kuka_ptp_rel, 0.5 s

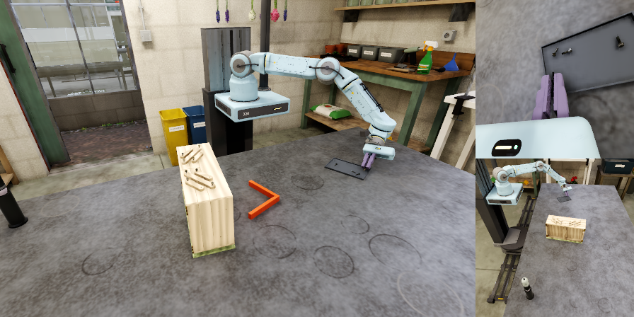R joints -42 87 -24 50 -56 73 -68, 693 219 22, 39 -74 -55, -92 -38 -13, 6. Torso joints 579. Base. Camera 1268 -565 521, -81 35 -48, 41 91 -2

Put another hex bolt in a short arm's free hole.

PTP_REL {A1 -1.07, A2 -6.22, A3 -0.44, A4 6.09, A5 -0.27, A6 -0.87, A7 -0.86}
GRIP(0.3)
